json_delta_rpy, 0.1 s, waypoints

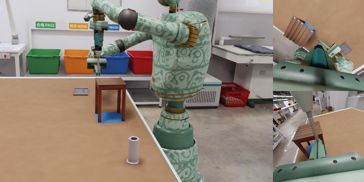R 478 19 210, 0 94 -34, 100 0 1, 2. L 478 29 373, -1 0 -100, 46 -89 -1, 34. Base. Camera 620 1620 588, -21 -94 -28, -98 21 5

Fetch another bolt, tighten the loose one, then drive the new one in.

{"right": {"position": {"x": 0.6, "y": -0.1, "z": -0.5}, "rotation": {"roll": 0.1, "pitch": 0.0, "yaw": 0.0}, "grip": 0.08}, "left": {"position": {"x": -0.7, "y": -0.3, "z": 1.6}, "rotation": {"roll": -0.1, "pitch": 0.4, "yaw": -0.2}, "grip": 0.00}, "base": {"forward": 0.0, "left": 0.1, "turn_left": 0.0}}
